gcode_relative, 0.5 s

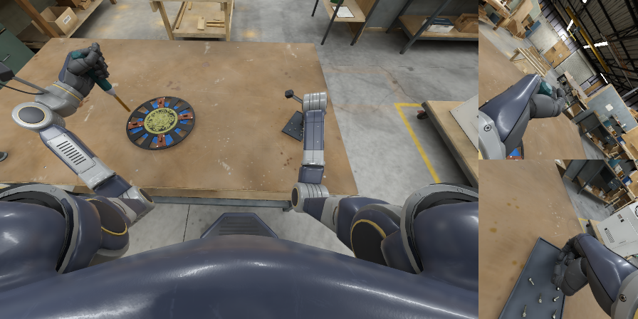R 579 -303 763, 0 0 -100, 76 -65 0, 1, tips 17 35 106, 18 59 108, 7 43 75, -9 40 66, -21 39 60. L 554 364 1079, 50 -86 5, -86 -50 -11, 0, tips 35 -65 102, 20 -39 67, 5 -38 67, -9 -33 63, -22 -32 60. Base. Head 0 64. Camera 96 1 1350, 44 0 -90, 0 -100 0

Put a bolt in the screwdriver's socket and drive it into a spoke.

T1 G91 G1 X0.1 Y0.0 Z-4.2 A0.0 B0.0 C0.0 S0.0
T1 M100 (thumb) 1.1 4.4 -1.8
T1 M100 (index) 1.4 -4.2 -1.8
T1 M100 (middle) 0.0 0.0 -2.6
T1 M100 (ring) 0.0 -0.1 -2.1
T1 M100 (little) -0.2 -0.1 -1.6
T2 M100 (ring) -0.8 0.0 1.0
